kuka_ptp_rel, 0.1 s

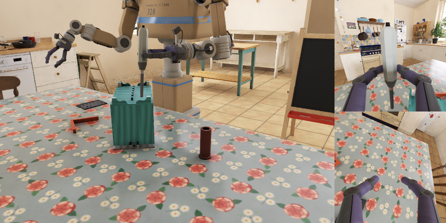R joints 21 -7 23 103 15 -79 35, 525 -401 256, 66 -9 -74, 15 -96 25, 51, tips 0 -34 147, 0 33 148. L joints 22 22 22 73 -53 1 106, 604 362 367, 91 -42 1, -42 -91 0, 23, tips 0 20 145, 0 -19 146. Torso joints 638. Base. Camera 1268 1015 494, -72 -61 -33, -64 77 -1

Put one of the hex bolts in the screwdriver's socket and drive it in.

R: GRIP(109.2)
R: SET_thumb({thumb_x 0.0, thumb_y -12.5, thumb_z -1.4})
R: SET_index({index_x 0.0, index_y 11.9, index_z -1.9})
L: GRIP(7.8)
